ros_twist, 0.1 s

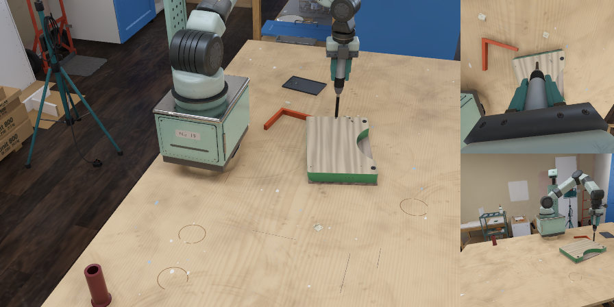R 353 263 970, 0 0 -100, 97 24 0, 32. Camera 557 -1236 1749, -30 76 -58, 94 34 -5

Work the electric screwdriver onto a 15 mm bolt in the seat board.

twist: {linear: {x: 0.000, y: 0.000, z: 0.000}, angular: {x: 0.00, y: 0.00, z: 0.00}}
gripper: {position: 0.000}
